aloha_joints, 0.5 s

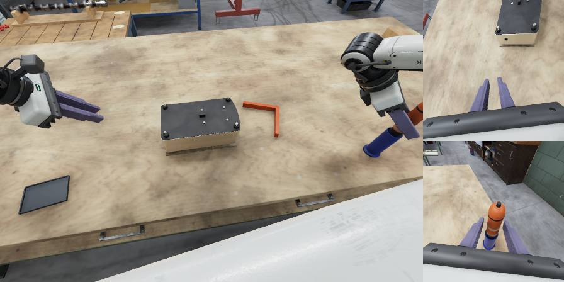R joints 112 69 -135 95 -110 111 150, 307 -607 892, -48 -63 -61, -80 60 0, 52. L joints 64 48 -60 90 -98 69 135, 589 191 882, 33 -42 -84, -94 -22 -26, 22. Torso joints 317. Base. Head -16 55. Camera 140 -20 1276, 56 -16 -82, -28 -96 0
[1.123, 0.839, -1.054, 1.579, -1.719, 1.199, 2.351, 0.17, 1.955, 1.208, -2.363, 1.664, -1.923, 1.937, 2.612, 0.41, 0.317, 0.000, 0.000, 0.000, -0.280, 0.953]

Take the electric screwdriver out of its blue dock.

[1.123, 0.839, -1.054, 1.580, -1.719, 1.200, 2.352, 0.17, 1.952, 1.216, -2.367, 1.666, -1.931, 1.930, 2.610, 0.10, 0.317, 0.000, 0.000, 0.000, -0.279, 0.953]
